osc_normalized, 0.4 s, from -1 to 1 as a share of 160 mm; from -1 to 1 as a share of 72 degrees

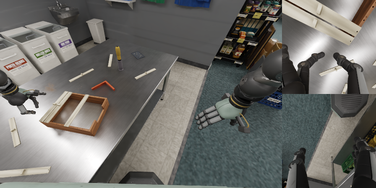R 368 -326 193, 0 0 -100, 0 100 0, 126, tips 0 -75 145, 23 74 147, 0 74 147, -23 74 147. L 474 617 113, 1 0 -100, -98 -20 -1, 23, tips 0 21 145, 23 -103 129, 0 -19 146, -23 -102 129. Base. Camera 132 2 643, 66 1 -75, 2 -100 0

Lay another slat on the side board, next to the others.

[0.000, 0.002, 0.001, 0.000, 0.000, 0.000, -1.00, 0.000, 0.000, 0.000, 0.000, 0.000, 0.000, 0.000, 0.000, 0.000, 0.000, 0.000, 0.000, -0.247, 0.481, -0.114, 0.000, 0.002, 0.229, 0.64, 0.000, 0.000, 0.000, 0.000, 0.000, 0.000, 0.000, 0.000, 0.000, 0.000, 0.000, 0.000, 0.000, 0.000, 0.000]
